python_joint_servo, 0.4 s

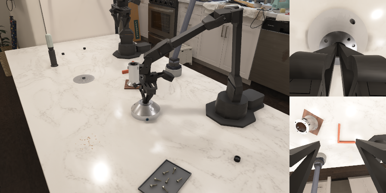R joints 58 11 63 0 111 58, 266 -140 290, -4 -7 -100, 1 -100 7, 66. L joints 34 9 112 -1 56 15, 371 264 55, 5 -2 -100, -32 -95 1, 2. Camera 831 974 565, -47 -73 -49, -84 54 0
right.servo_j([1.016, 0.197, 1.096, -0.008, 1.930, 1.008])
right.gripper.move(0.066)
left.servo_j([0.588, 0.159, 1.960, -0.009, 0.972, 0.266])
left.gripper.move(0.002)

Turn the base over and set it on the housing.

left.servo_j([0.589, 0.155, 1.957, -0.009, 0.980, 0.269])
left.gripper.move(0.011)
